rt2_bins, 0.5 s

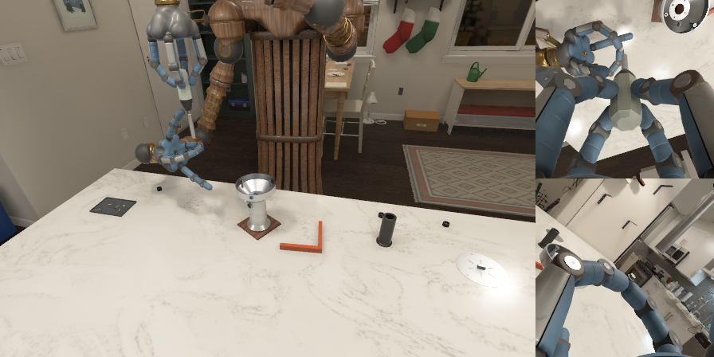R 621 -210 1030, 33 91 23, 94 -34 0, 0, tips 0 -8 163, 131 0 169, 0 8 163, -132 0 168. L 624 -210 1255, 2 1 -100, -23 97 0, 27, tips 0 23 177, 22 -1 177, -2 -24 177, -25 2 177. Base. Camera 1384 189 1434, -83 -18 -53, -19 98 -5

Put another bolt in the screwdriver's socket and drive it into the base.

0 128 128 128 128 128 128 255 128 128 128 128 128 128 128 128 128 128 128 128 127 125 106 128 128 140 240 128 128 128 128 128 128 128 128 128 128 128 128 128 128 128
